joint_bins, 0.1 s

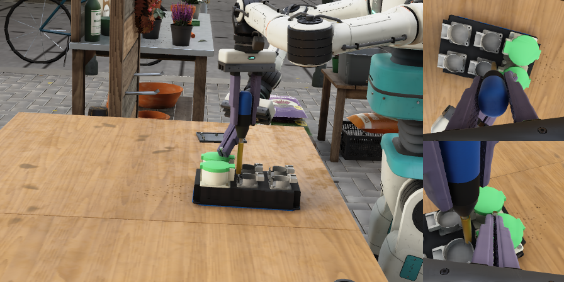R joints 75 18 -110 93 36 -19 -136, 483 135 867, 32 73 -61, 92 -40 0, 3. L joints 79 36 -80 104 82 -97 5, 442 144 953, 0 1 -100, 88 47 0, 36. Torso joints 405. Base. Camera 337 1789 1363, 10 -96 -27, -99 -12 6

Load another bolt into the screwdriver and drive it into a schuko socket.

128 128 128 128 128 128 128 0 128 128 128 128 128 128 128 52 128 128 128 128
